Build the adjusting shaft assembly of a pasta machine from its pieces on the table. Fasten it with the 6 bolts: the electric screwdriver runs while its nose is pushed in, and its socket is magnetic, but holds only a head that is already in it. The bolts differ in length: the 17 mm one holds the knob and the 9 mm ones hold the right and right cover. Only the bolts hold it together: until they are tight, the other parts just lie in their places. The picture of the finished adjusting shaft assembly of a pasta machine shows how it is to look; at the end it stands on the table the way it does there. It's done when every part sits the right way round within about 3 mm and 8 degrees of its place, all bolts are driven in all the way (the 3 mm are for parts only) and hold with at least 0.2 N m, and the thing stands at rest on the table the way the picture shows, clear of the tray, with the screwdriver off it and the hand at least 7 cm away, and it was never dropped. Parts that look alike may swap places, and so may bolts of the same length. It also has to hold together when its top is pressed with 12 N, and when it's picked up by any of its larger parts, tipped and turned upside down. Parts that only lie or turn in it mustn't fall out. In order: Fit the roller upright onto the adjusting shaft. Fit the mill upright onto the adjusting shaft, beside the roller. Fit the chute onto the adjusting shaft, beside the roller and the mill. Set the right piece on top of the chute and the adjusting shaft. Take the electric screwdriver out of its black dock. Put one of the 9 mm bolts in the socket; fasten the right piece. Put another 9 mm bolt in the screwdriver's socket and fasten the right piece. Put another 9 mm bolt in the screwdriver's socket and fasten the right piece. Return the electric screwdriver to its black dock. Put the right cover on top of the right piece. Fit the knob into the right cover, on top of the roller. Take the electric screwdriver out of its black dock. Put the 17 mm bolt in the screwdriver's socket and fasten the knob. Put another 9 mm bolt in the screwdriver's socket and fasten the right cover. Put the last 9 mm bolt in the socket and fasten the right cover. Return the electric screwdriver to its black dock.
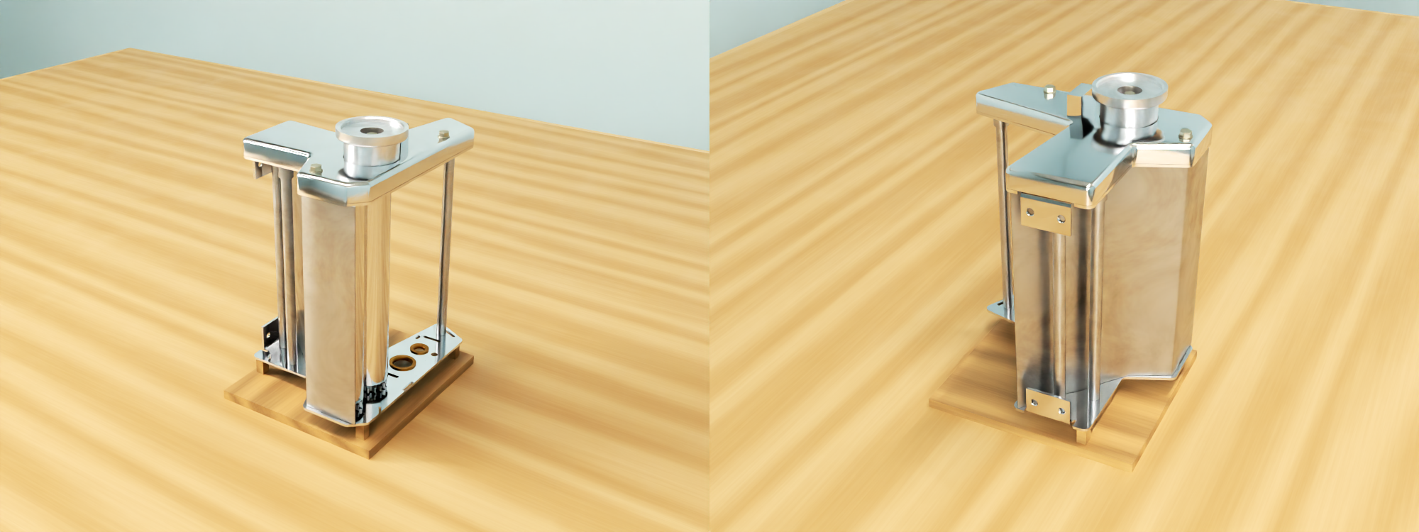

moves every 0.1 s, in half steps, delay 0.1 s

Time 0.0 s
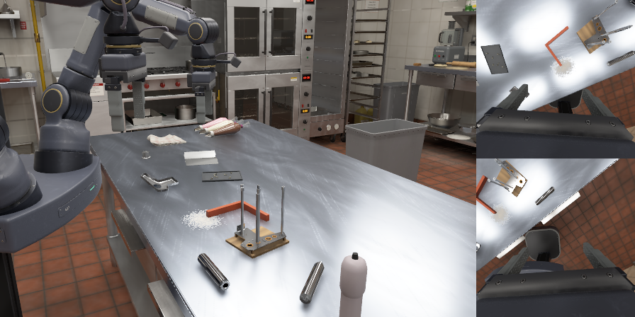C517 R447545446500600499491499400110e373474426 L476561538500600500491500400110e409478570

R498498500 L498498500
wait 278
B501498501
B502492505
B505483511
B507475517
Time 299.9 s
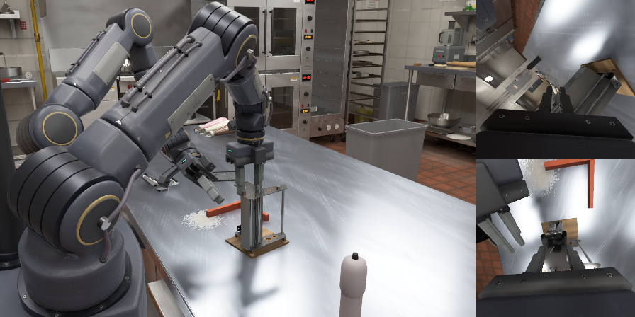C517 R506599493499600500583501556042e493505424 L488600483554542427542562566013e432501522

hold
hold
hold
hold
hold
hold
hold
hold
hold
hold
hold
hold
hold
hold
hold
hold
hold
hold
hold
hold
hold
hold
hold
hold
hold
hold
hold
hold
hold
hold
hold
R500502494
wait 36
R500502496500500500515
R500502496500500500510
hold
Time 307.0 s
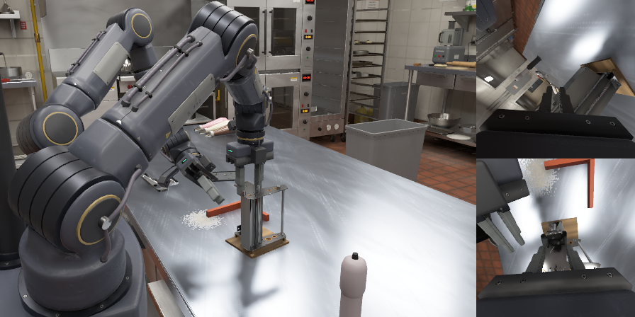C517 R506599492499600500583501556042e493505423 L488600483554542427542562566013e432501522

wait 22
R500498496
hold
hold
hold
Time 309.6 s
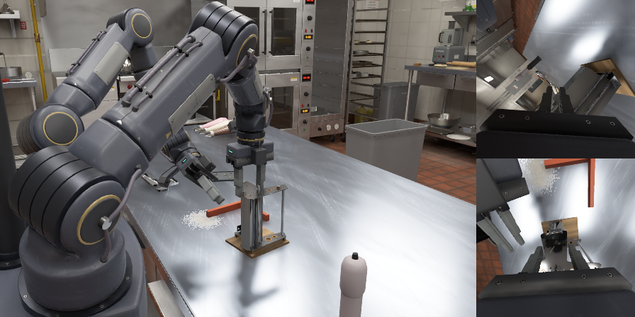C517 R506599492499600500583501556052e493505423 L488600483554542427542562566013e432501522

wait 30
R500496498 L498498500502500500500
R500478498 L493488515512504497500
R500458494 L486476531526510494500
R505450480500502500500 L483470541534514494500
R511456461500506500500 L485472539536514494500
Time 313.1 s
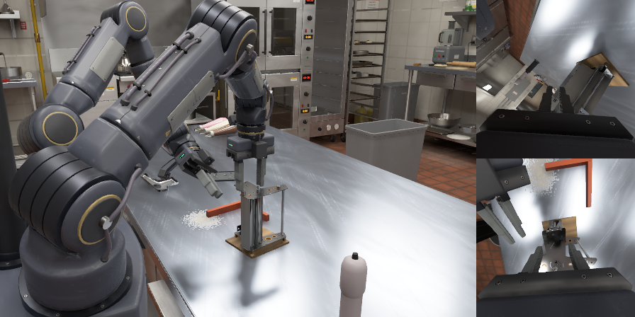C517 R506594492499600500583501556052e493503422 L486597488552549430547553571013e429497520

R522464436500510500500 L486474537536516494500
R528468416500512498500e500454436 L486476533534518496500
R534472404500514498500 L486478533534520496500
R533472402500516500500 L486478533534522496500
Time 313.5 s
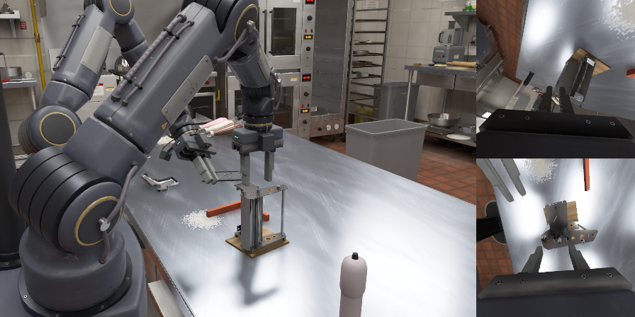C517 R511587478500600500587500550052e493495412 L483592496546563438557532575013e422488513

R533476400500518502500 L486478533534522498500
R535478395498520500500 L486478531534522498500
R535480395498520500500 L488478531532524498500
R535480397500520500500 L488480531532524500500
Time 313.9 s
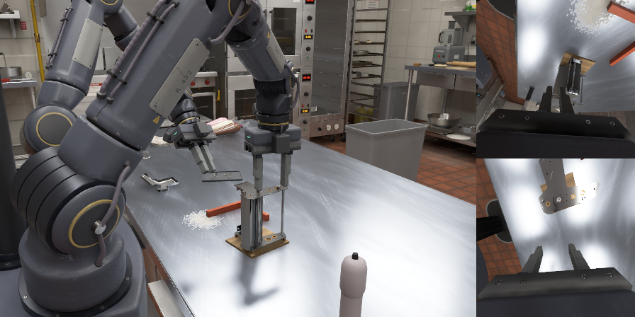C517 R518582458499600500593501538052e492486395 L480588503539576448569513571013e418483507

R535478397500522500500 L488480531532526502500
R535478399500522500500 L486478529530526502500
R535478399498520500500 L486478529528528502500
R535478397498520500500 L486478531528528502500
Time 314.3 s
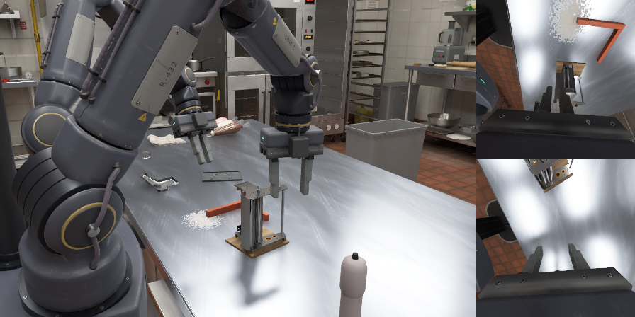C517 R525578437499600501597500523052e489481380 L478584510530586459581499558013e414479502

R533478398500520500500 L486478531528528504500
R533478396500520498500 L486478533528528506500
R533480396498518498500 L486478531526528506500
R533478398498518500500 L486476535526530506500
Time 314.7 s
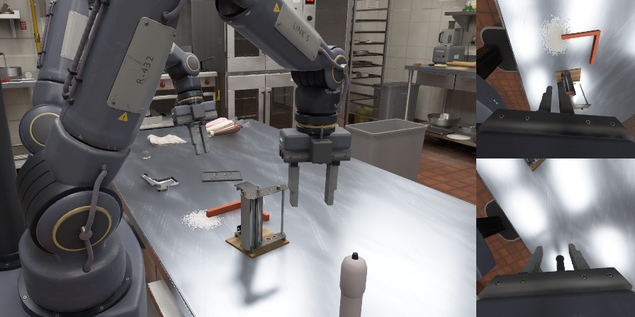C517 R533573413500600500600500508052e482478365 L475579517519595474593492537013e411477498

R533478400500518500500 L486474537525530508500
R533476402500516500500 L484474537525530510500
R530480408500512500500 L482472537523530510500
R525482418500510500500 L483470539523532510500
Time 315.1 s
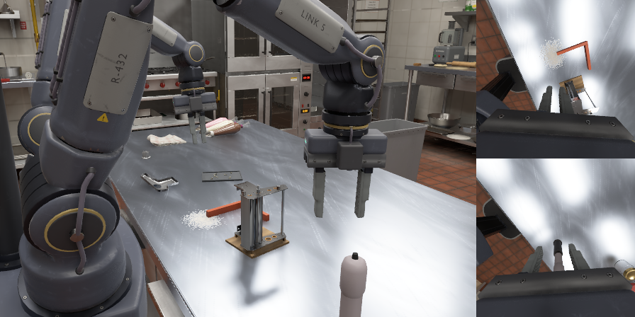C517 R540569393500600501600500497052e478477358 L472574525509599487599493515013e410476496

R514488445 L481466545521532513500
R505494480 L481464545519528513500
L486474531513518509500
R498500500498502498500 L493488513506508504500
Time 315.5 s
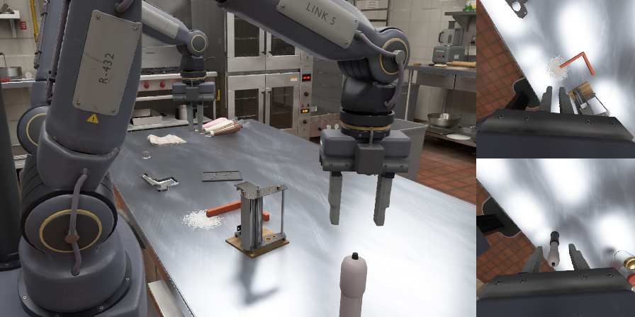C517 R542568386499600501600501494052e477477356 L469567534500600499600500495013e410475496

hold
R498500500500500500500
hold
R498498498
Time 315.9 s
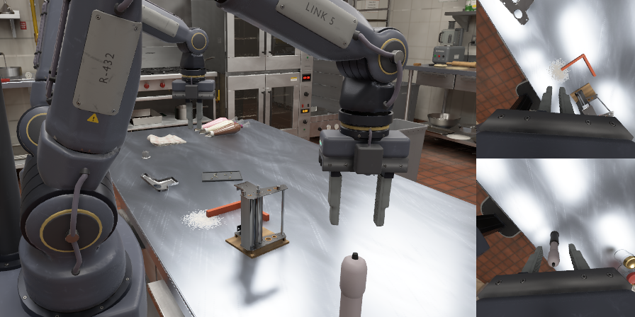C517 R542568386500600500600500494052e477477356 L469567534500600500600500494013e409475496

hold
hold
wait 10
R498494500 L498494500
R498480500e500482504 L498480500e502482500
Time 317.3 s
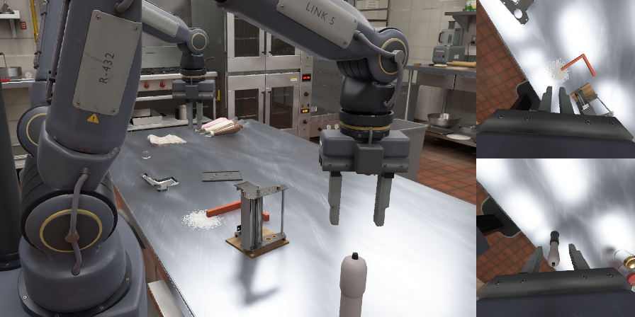C517 R542568386500600500600500494052e477477356 L469567534499600500600501494013e410475496

R498464500e500464504 L498464498e504464500
R498454498e502452502 L498456498e504452500
R498460498e504458500 L498460498e504458502
R500470500 L498470500
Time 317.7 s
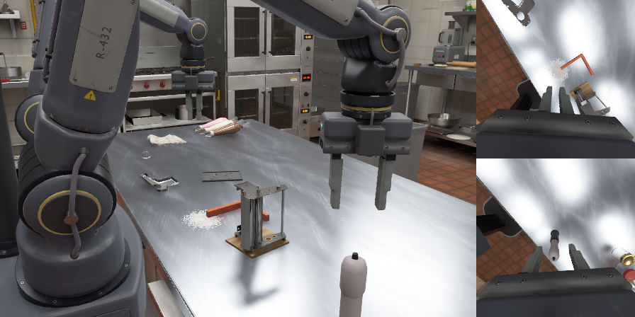C517 R542560386500600500600500494052e476471356 L469560534500600500600500494013e409469495

R498488500
hold
hold
hold
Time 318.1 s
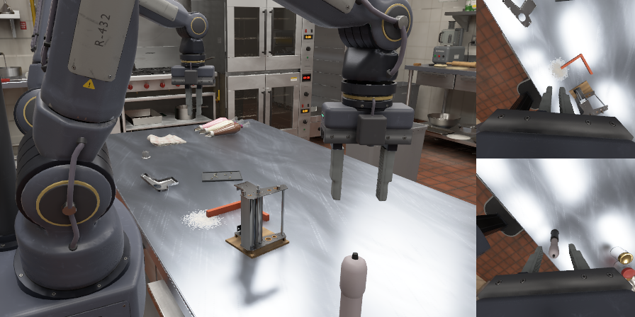C517 R542558386500600500600500494052e476468356 L469558534500600500600500494013e409466495

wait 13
R498500496500502500504
R495512484500512500500
R490524471500522500500
R487528463500530498500
R490528465500534498500
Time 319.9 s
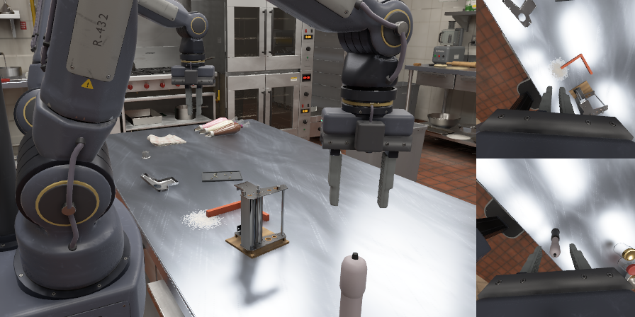C517 R541561383500600500599500486056e476468356 L469558534499600500600501494013e409466495

R492526468500534500500
R492526470500534500500
R492530468500534500500
R490534471500532500500
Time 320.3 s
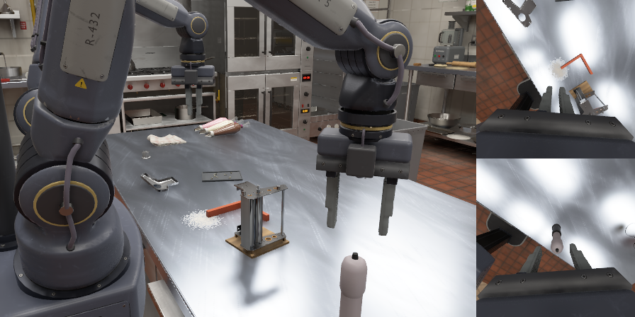C517 R539566377500600500593500463056e475468355 L469557534499600500600501494013e409466495

R493542478500524500500
R495544488500516500500
R498530494
R498512498
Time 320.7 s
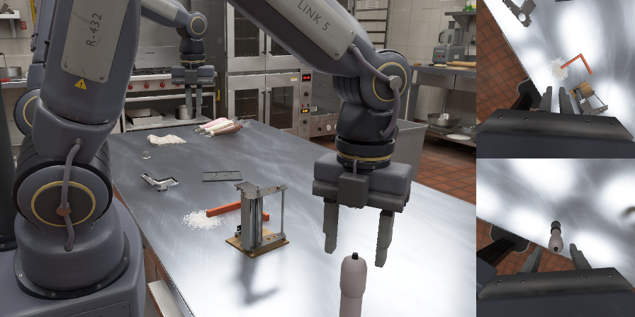C517 R538575372500600500585500447056e478469355 L469557534500600500600500494013e409466495

hold
hold
hold
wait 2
R498498500
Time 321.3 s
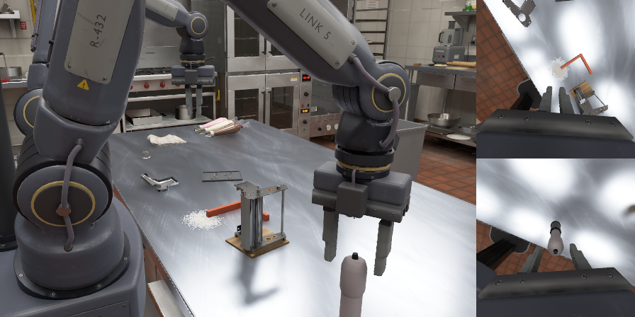C517 R538576372500600500584500446056e479469355 L469557534499600500600501494013e409466495

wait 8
R498504500
R498518500
R500532500
R500542500
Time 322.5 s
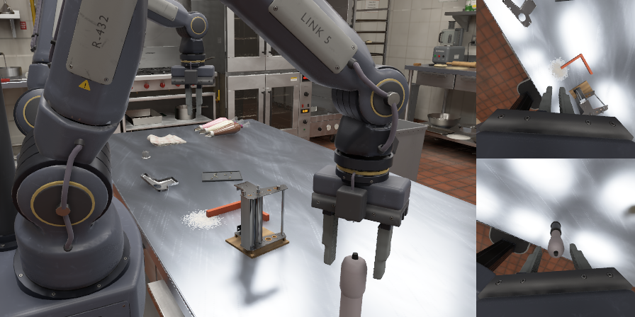C517 R538579372500600500584500446056e480469356 L469557534500600500600500494013e409466495

R498540500
R498532498
R498520498
R498508498
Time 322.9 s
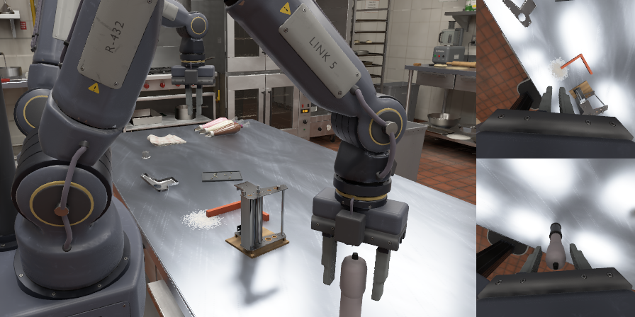C517 R538587372500600500584500446056e485472357 L469557534499600500600501494013e409466495

hold
hold
R498498500500500498460
R498498500500500498460
R498498500500500500460
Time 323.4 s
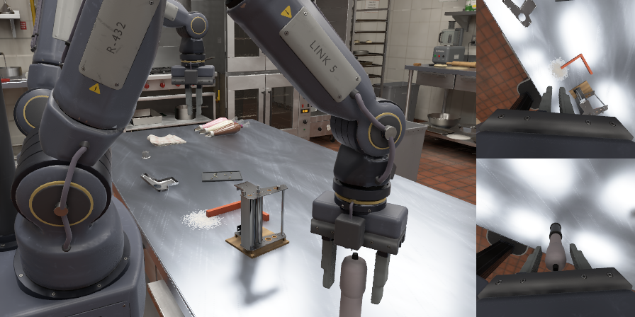C517 R538587372501600500584499446056e485472357 L469557534499600500600501494013e409466495

hold
R498500500500500500460
R498500500500500500465
hold
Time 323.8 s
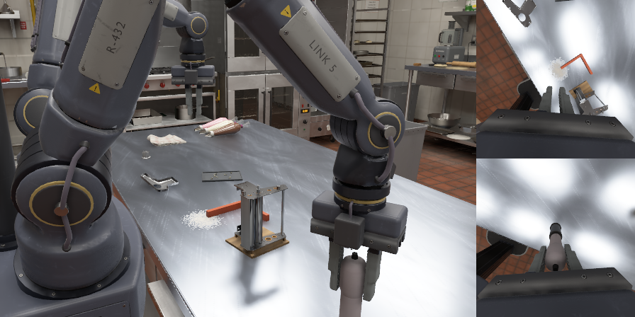C517 R538587373500600500584500446035e486472358 L469557534500600500600500494013e409466495

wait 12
R498492498
R498476498
R498450500
R498420502
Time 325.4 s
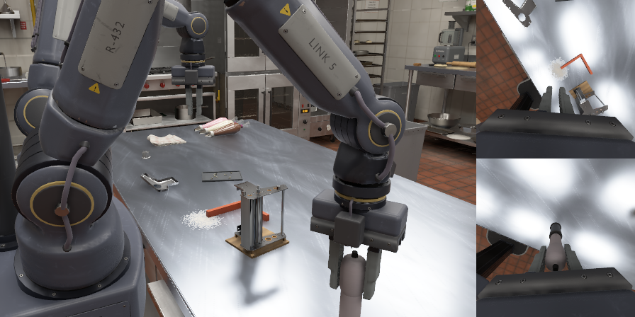C517 R538586372500600500584500446035e484471357 L469558534499600500600501494013e409467495

R498404502
R500398500
R500404500500504500500
R498412502500512500500
